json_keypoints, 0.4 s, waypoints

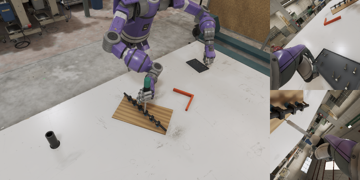R 627 -466 944, 0 -100 -3, 100 0 -3, 0, tips 35 64 103, 20 37 69, 5 36 68, -9 34 62. L 476 240 784, 2 -1 -100, -89 45 -2, 3, tips 17 -34 107, 18 -61 108, 6 -43 74, -10 -40 66. Base. Camera 1149 -800 1596, -61 39 -69, 53 85 1
{"right": {"points": [627.8, -346.5, 947.8, 617.5, -466.5, 944.8, 637.5, -466.5, 944.2], "thumb": [35.3, 63.5, 102.8], "index": [19.7, 37.2, 68.6], "middle": [5.3, 36.4, 68.1], "ring": [-9.4, 33.5, 62.0]}, "left": {"points": [473.4, 241.6, 904.3, 465.9, 245.5, 784.0, 486.5, 235.2, 784.6], "thumb": [17.2, -33.9, 106.7], "index": [18.2, -60.7, 108.0], "middle": [6.4, -43.3, 73.9], "ring": [-10.0, -40.3, 66.0]}, "base": [0.0, 0.0, 0.000]}

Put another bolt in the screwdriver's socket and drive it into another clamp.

{"right": {"points": [625.4, -347.8, 947.1, 615.0, -467.7, 944.3, 635.0, -467.7, 943.7], "thumb": [34.2, 64.5, 102.0], "index": [21.8, 46.1, 57.5], "middle": [5.4, 43.3, 59.0], "ring": [-9.8, 43.4, 53.9]}, "left": {"points": [473.7, 241.5, 904.2, 466.0, 245.5, 784.0, 486.8, 235.1, 784.5], "thumb": [17.2, -33.7, 106.8], "index": [18.1, -60.8, 108.0], "middle": [6.4, -43.3, 73.8], "ring": [-10.0, -40.3, 66.1]}, "base": [0.1, 0.1, 0.000]}
